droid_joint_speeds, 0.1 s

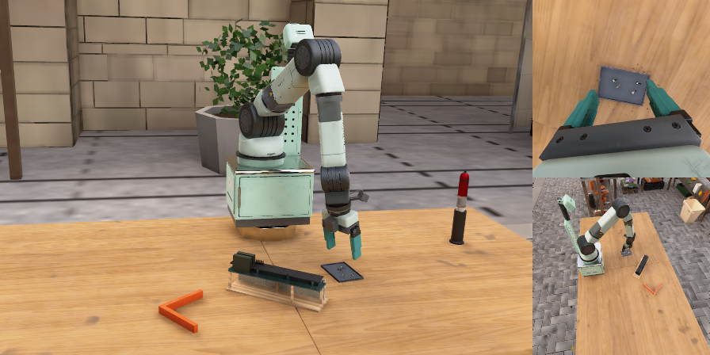R joints -18 48 0 119 41 21 39, 359 143 74, -12 21 -97, 86 50 0, 84. Camera 1820 -398 693, -94 20 -26, 20 98 3

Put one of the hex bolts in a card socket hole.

[-0.13, 0.00, -0.06, 0.01, -0.14, -0.14, -0.06, 0.10]
